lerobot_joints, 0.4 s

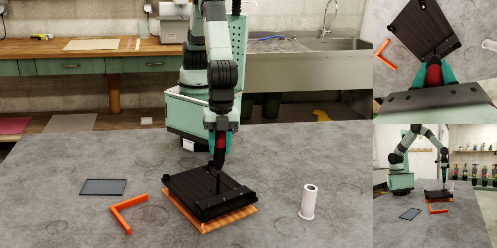R joints -44 37 1 98 -1 44 3, 359 329 223, 0 1 -100, -67 74 0, 34. Camera 1141 840 712, -71 -58 -40, -63 78 0
{"j1.pos": -43.9, "j2.pos": 37.1, "j3.pos": 1.5, "j4.pos": 97.9, "j5.pos": -1.0, "j6.pos": 44.3, "j7.pos": 3.3, "grip.pos": 36}

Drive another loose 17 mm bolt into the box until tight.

{"j1.pos": -43.8, "j2.pos": 37.6, "j3.pos": 1.5, "j4.pos": 97.6, "j5.pos": -1.0, "j6.pos": 44.5, "j7.pos": 3.2, "grip.pos": 1}
